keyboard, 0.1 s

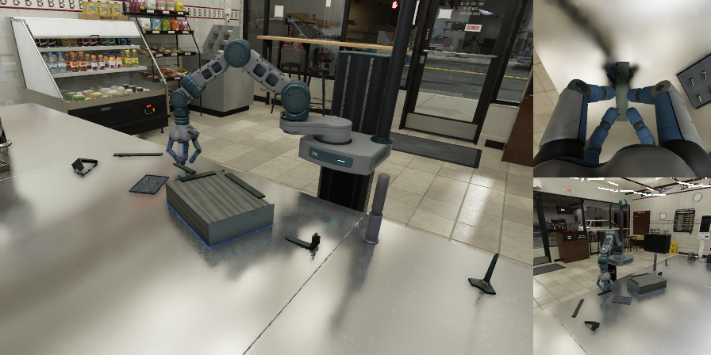R -321 557 1371, 1 100 0, -100 1 -2, 33, tips 0 -29 155, 24 0 153, 0 23 153, -23 0 153. Base. Camera 1358, 2 41 91, 100 -5 0

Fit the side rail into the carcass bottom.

> d1 f4 z19
